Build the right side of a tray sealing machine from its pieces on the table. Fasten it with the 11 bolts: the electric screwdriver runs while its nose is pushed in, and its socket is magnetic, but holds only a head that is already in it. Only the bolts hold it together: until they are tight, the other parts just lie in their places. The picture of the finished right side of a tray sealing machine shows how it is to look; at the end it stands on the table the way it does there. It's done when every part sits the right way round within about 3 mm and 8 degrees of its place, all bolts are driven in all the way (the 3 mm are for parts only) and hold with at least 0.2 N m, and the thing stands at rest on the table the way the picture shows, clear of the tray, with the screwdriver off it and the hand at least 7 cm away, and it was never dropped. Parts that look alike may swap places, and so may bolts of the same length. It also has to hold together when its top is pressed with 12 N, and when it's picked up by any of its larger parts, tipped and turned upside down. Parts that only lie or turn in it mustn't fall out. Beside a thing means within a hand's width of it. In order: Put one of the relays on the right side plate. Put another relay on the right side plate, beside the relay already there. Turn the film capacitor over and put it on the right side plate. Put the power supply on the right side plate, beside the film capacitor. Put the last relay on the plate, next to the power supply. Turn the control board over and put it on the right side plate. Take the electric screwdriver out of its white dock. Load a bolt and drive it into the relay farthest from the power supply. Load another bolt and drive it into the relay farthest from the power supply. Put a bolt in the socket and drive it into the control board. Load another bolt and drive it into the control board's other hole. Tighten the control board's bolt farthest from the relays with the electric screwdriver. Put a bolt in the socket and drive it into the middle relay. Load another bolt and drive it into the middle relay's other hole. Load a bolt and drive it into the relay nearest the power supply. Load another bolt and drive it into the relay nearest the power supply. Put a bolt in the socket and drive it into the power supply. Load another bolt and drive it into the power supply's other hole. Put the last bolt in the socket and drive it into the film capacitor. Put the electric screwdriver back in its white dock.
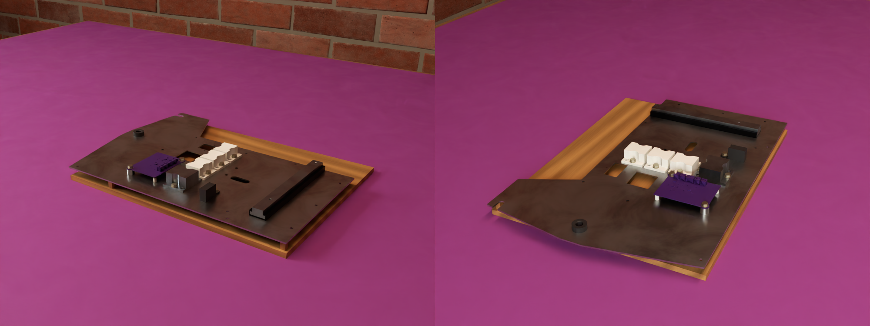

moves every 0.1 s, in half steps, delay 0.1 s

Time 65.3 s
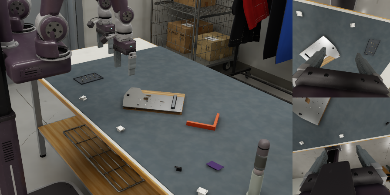C527 R480641590500600500559500419094e450522578 L453645662499600500441500581094e412532652

R497498499 L497498499
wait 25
R498502501 L498502501
R498516501e500518500 L498516501e500518500
R498532501e498534501 L498532501e500534500
R497540499e497544499 L497540499e497544499
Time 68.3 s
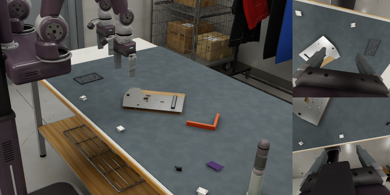C527 R480644590500600500559500419094e451523578 L453648662499600500441500581094e412534653

R497538499e497542499 L497538499e497542499
R497530499e498532501 L497530499
L497514499
R498502501
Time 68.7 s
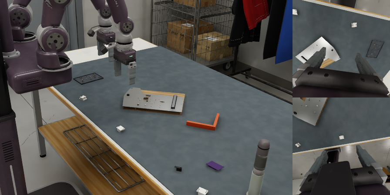C527 R480652590500600500559500419094e450532578 L453656662499600500441500581094e412543652

hold
hold
L498500501
hold
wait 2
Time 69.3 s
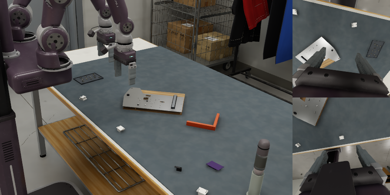C527 R480652590500600500559500419094e451532578 L453656662499600500441500581094e412543653

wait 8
R496498500 L496498502
R489504509500498500500 L490502511500498500500
R480514523500496500494 L479506527500496500500
R468526541498494501500 L463512550502492499500
R456536558498494501495 L449518567502488499500
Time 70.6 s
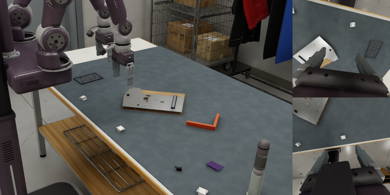C527 R476655595500600499561499421088e451534582 L449657668499600500439499579094e411543656

R445544567498492501500 L441520578501486497500
R440546570499490503495 L436520582504486498500
R440546571501490502500 L438520586504486498500
R444546574501490502495 L440520585504484498500
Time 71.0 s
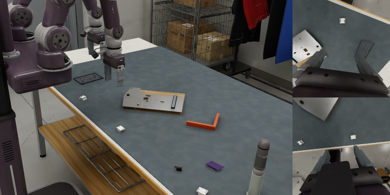C527 R465664608499600497566499425078e451540594 L438662684501600501432500573094e407544664

R444546574501490502500 L440522585504484500500
R445546572501490502495 L438522586504486500500
R445548572501490502500 L439520587504486498500
R443548572500490504496 L442518590504484498500
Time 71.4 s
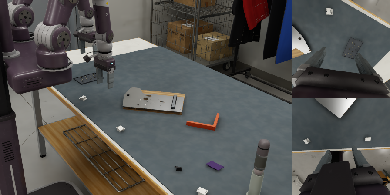C527 R454675624499600496571498430068e446549610 L425667702502600502424500565094e401547677

R443548572500490504500 L442520588504484500500
R445546572502490504495 L442520584504486500500
R445546572502490504500 L442520580504486498500
R443550572501490502496 L441520578504486498500
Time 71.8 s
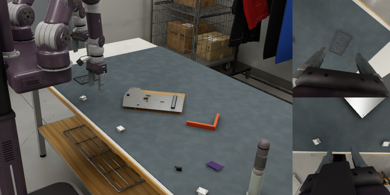C527 R441686640497600494576499435059e438560624 L412672721503600503417501556094e394552690

R445552572501490502500 L448518568504488500500
R449550567502492504500 L458516557503490501500
R458544557502494504500 L472510539503492501500
R467538544 L483506525503494501500
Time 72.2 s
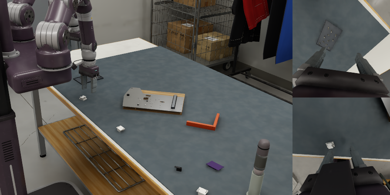C527 R429699657496600493581499441055e427577635 L401676736503600504412501548094e385559700

R478530528 L492500512
R487518519503500501503
R493508510
R498502501503500501496
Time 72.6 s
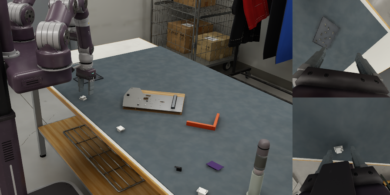C527 R425703662496600493581499441058e425582637 L400676738503600505412500547094e385560701

hold
R499498498500498500500
hold
R499498498500500500500
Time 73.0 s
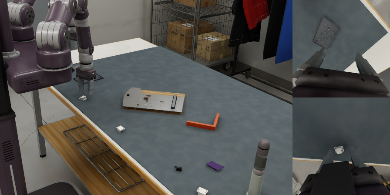C527 R425704662495600493581500442054e425582638 L400677738503600505412500547094e385560701

R501498497
hold
hold
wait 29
R499498498504500498500
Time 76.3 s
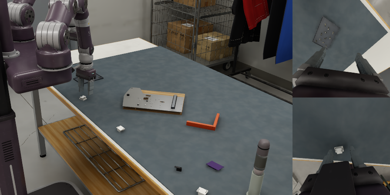C527 R425703662495600493581500441054e425582638 L400677738503600505412500547094e385560701

R501498497508500494500
R500496496511500491500
R501496493515500489500
R500494496517498488500
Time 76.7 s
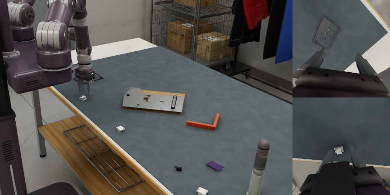C527 R425703662500600500581500441054e424581637 L400677738503600505412500547094e385560701

R498496496512498492500
R499498498507500497500
hold
hold
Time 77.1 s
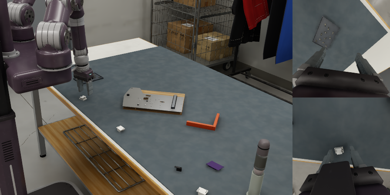C527 R425703661505600508581500442054e421579635 L400677738503600505412500547094e385560701

hold
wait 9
R498498496500500500493
R491504495
R482516495502498499493
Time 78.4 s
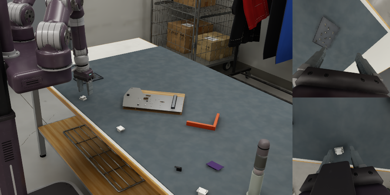C527 R425703661505600507581500442047e421580635 L400677738503600505412500547094e385560701

R480522494
R485522496500500500493
R492522497
R499520498500500500495
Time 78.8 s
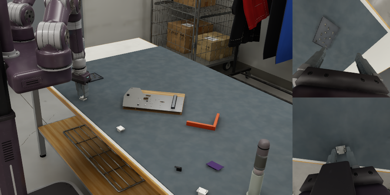C527 R422708661505600508582500442033e418585635 L400676738503600505412500547094e385560701

R501512497
hold
hold
R499498498500500500493
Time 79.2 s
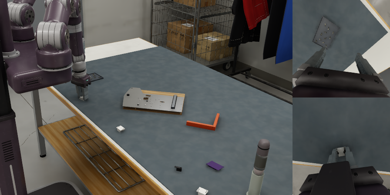C527 R422710661505600507582500442028e418587635 L401677738503600505412500547094e385560701

hold
R499498498500500500493
hold
hold
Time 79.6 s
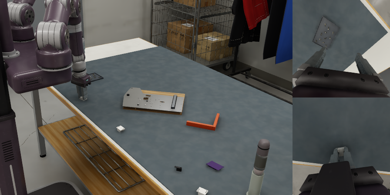C527 R422710661505600507582500442019e418587636 L400677738503600505412500547094e385560701

hold
R501498497502500499493
R501498497502500499504
hold
hold
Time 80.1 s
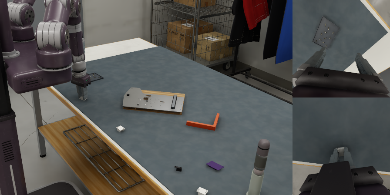C527 R422710661505600508582500442019e418587635 L400677738503600505412500547094e385560701

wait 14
R498486496
R499468498
R504446498
R511430495498498501500
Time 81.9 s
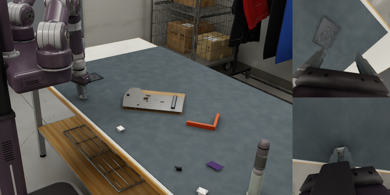C527 R422707661505600508582500442019e418584634 L400677738503600505412500547094e385560701

R540444495498494501500
R580474496498488501500
R601494500500484500500
R605498503499484498500
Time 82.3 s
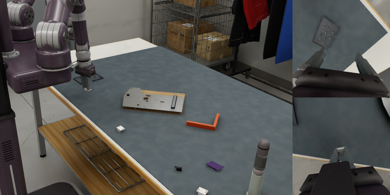C527 R431696661504600508585500447019e426573634 L400676738503600505412500547094e385560701

R604498501499484498500
R606498500501484497500
R607498499501484497500 L498498496
R607500499500486500500
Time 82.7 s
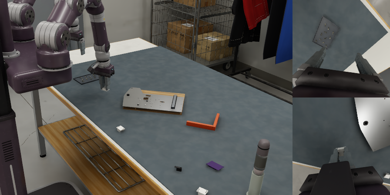C527 R454696661504600508591500458019e442575632 L400677738503600505412500547094e385560701

R607498499500486500500
R607496499501484497500
R608496501501484497500
R606500502499484498500
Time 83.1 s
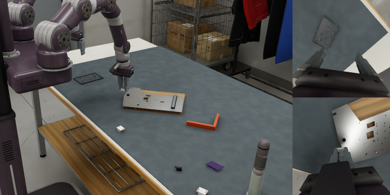C527 R477696662502600508595500469019e457579627 L401677738503600505412500547094e385560701

R604502501499484498500
R604502501501486497500
R590506500501488497500
R572516498501492497500
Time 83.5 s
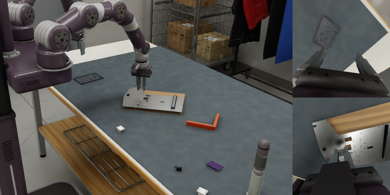C527 R503697662502600508598500481019e470592621 L401677738503600506412500547094e385560701

R552518498
R532516498
R516510497
hold
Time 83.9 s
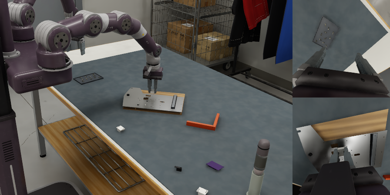C527 R512701662502600508599499484019e473601619 L401677738503600505412500547094e385560701

hold
R499498498
hold
hold
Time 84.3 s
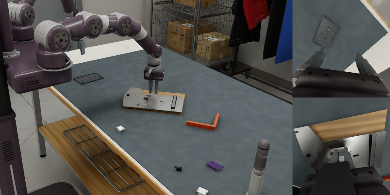C527 R513701662502600508599499483019e473601619 L400677738503600505412500547094e385560701

hold
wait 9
R500506496501500502500
R502516495
R502518495501498502500
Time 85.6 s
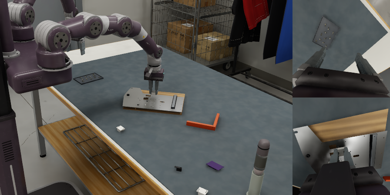C527 R513702662502600508599500483019e473602619 L400677738503600505412500547094e385560701

R501514497
R499508498
hold
hold
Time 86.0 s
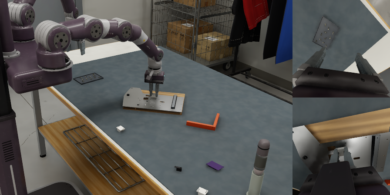C527 R513705662501600508599500484019e473606619 L401677738503600505412500547094e385560701

hold
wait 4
R500498496500502500500
hold
R500500496
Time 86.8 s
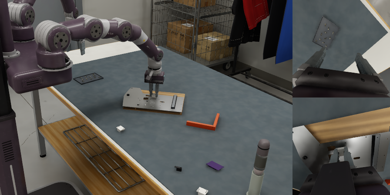C527 R513705662501600508599500483019e473606619 L400677738503600505412500547094e385560701

R500502496
R500504496
hold
R499502498
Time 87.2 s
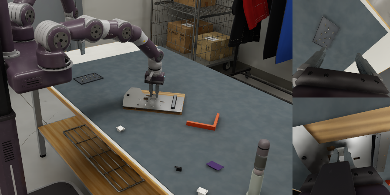C527 R514706662501600508599500483019e473607618 L400677738503600505412500547094e385560701

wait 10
R497502499
hold
R497502499
hold
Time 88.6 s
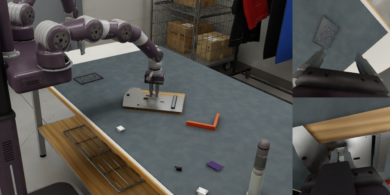C527 R514706662501600508599500483019e473608618 L400677738503600505412500547094e385560701

R497502499
hold
R497498497
R496498495
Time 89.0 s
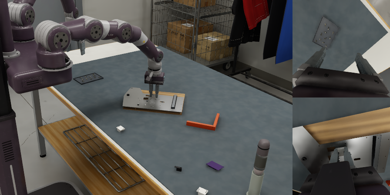C527 R513706662501600508599500483019e473608619 L401677738503600505412500547094e385560701

hold
hold
R497498495
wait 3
R498498496
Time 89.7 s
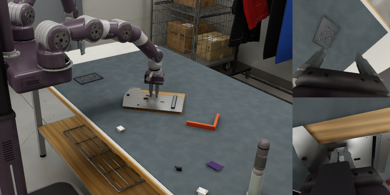C527 R513706662501600508599500484019e473607619 L400677738503600505412500547094e385560701

hold
R497498497
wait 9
R496500495
R496502495
hold
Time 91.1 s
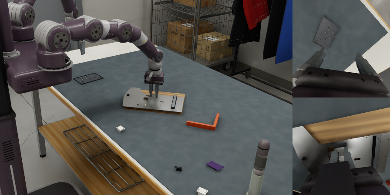C527 R513706662501600508599500483019e473607619 L400677738503600505412500547094e385560701

hold
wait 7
R496502495501500502515
R496500495501500502505
R498498496500500500493
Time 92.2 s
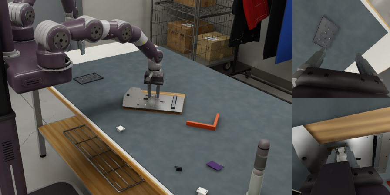C527 R513707662501600509599501484034e473608618 L400677738503600505412500547094e385560701

hold
R501494497
R501482497
R499470498500500500512
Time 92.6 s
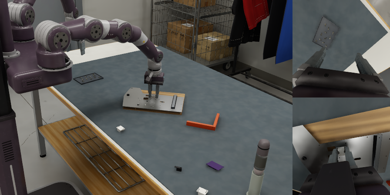C527 R513705662501600508599501484026e473606619 L401677738503600505412500547094e385560701

R497460499
R498460496500500500508
R498468496
R499478498
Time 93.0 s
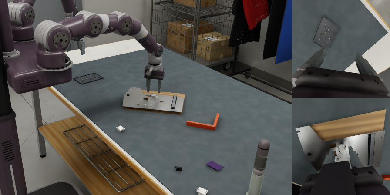C527 R513698662501600508599500484046e473598619 L400677738503600505412500547094e385560701

R499488498
hold
hold
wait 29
R496496491501506502500
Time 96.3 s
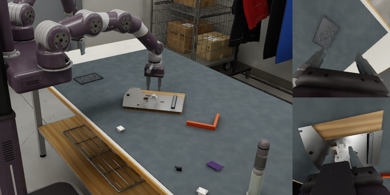C527 R513697662501600508599500484046e473597619 L401677738503600505412500547094e385560701

R491496480504516505500
R484496465507528510500
R478498453508540514505
R475498445510550517500
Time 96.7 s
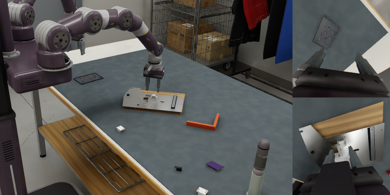C527 R511696657497599512595506468046e475590615 L400677738503600505412500547094e385560701

R472498438509554520500
R470498435508556523500
R468496435507556525500
R469498437506554528500
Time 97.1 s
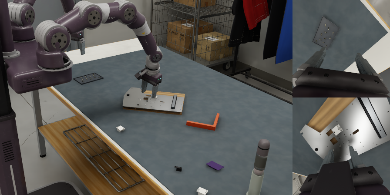C527 R505696644489597522571523434051e479583607 L400677738503600505412500547094e385560701

R470500439504554529500e525486460
R469500437504554529500
R467500434503552530500
R467498434501550530500
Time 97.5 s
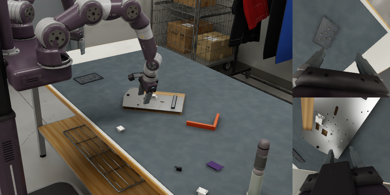C527 R498696630480593532532537413051e484580596 L401677738503600505412500547094e385559702

R469494437500550533505
R469496437498550534500
R466498436496550535500
R466496436497548537500
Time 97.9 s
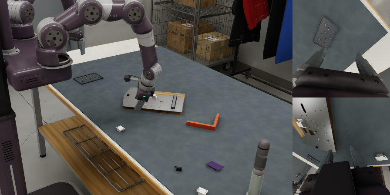C527 R491696616472587541487538409056e488580584 L401677738503600505412500547094e385559702

R466496436495546537500
R466496436493546538500
R467496438492544541500
R468498440492542541500
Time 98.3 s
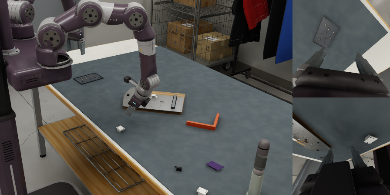C527 R484695602465579549446525420056e491582570 L401677738503600505412500547094e385559702

R472498440492540539500
R471508441493530532500
R472520444495518522500
R478524457497508512500
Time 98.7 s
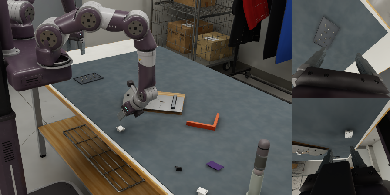C527 R479696591459573555423506436056e492586559 L401677738503600505412500547094e385559702

R487520471497502503500
R492510484
R497502495
hold
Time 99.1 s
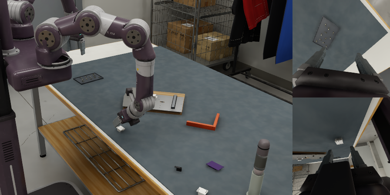C527 R476700584458571556420500439056e492590553 L401676738503600506412500547094e385559702

R500500500500500500500
hold
R499498498
hold
